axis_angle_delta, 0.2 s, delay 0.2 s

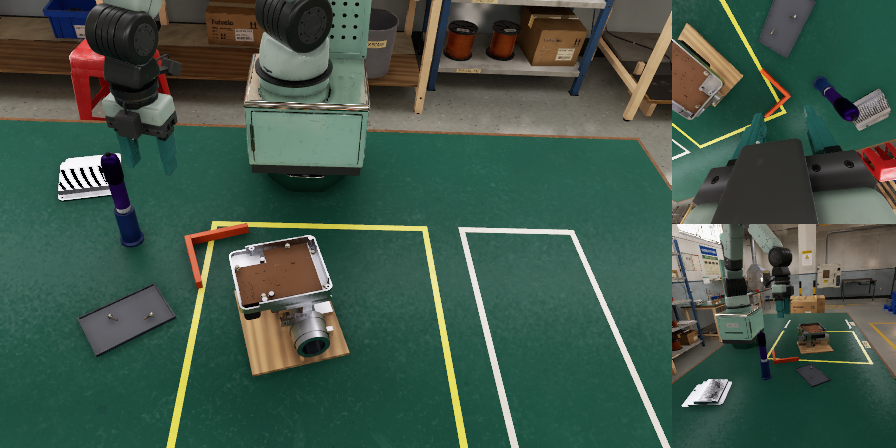R 335 -254 270, 0 0 -100, -26 -97 0, 56. Camera 1090 14 869, -72 4 -70, 1 100 5

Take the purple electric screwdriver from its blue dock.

position: -5.3 -7.3 0.3; rotation: 0.00 0.01 -1.00 29.2
